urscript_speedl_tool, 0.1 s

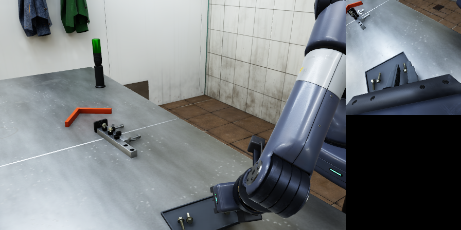R 114 416 531, -14 68 72, 98 -1 20, 20. Base. Camera 1218, 0 39 92, 100 0 0

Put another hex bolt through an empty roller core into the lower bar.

speedl(in_tool([-0.013, -0.006, 0.010, 0.00, 0.00, 0.00]), a=5)
rq_move(210)
set_base([0.000, 0.000, 0.00])
